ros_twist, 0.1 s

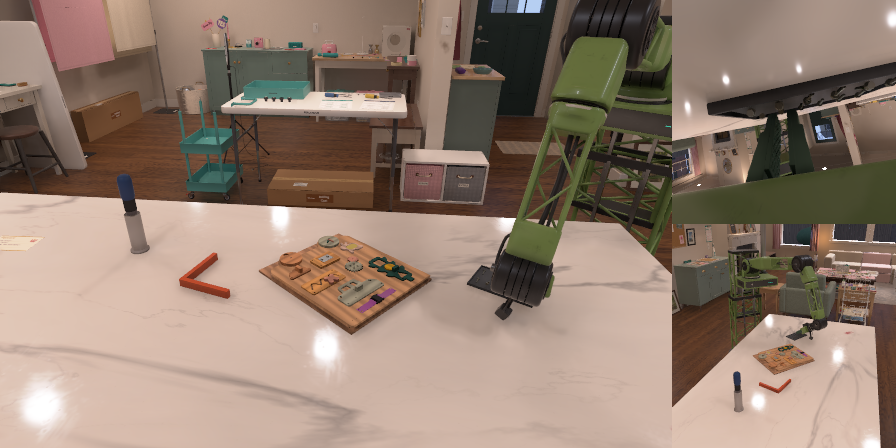R 764 52 13, -80 -26 -54, 31 -95 0, 11. Base. Camera 1661 376 593, -60 -65 -45, -74 68 0

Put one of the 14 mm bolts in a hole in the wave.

twist: {linear: {x: -0.001, y: 0.000, z: -0.012}, angular: {x: 0.00, y: 0.00, z: 0.00}}
gripper: {position: 0.011}
cmd_vel: {linear: {x: 0.000, y: 0.000}, angular: {z: 0.00}}
